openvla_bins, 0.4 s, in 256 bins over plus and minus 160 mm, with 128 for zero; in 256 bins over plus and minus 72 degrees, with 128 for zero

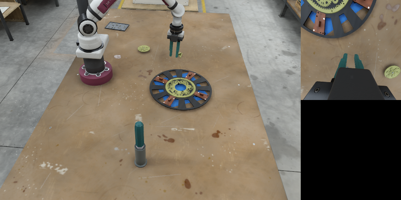R 130 -252 1339, -1 74 68, -95 -22 22, 23. Camera 1563, 0 -72 -69

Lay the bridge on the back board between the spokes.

150 92 162 128 167 164 72
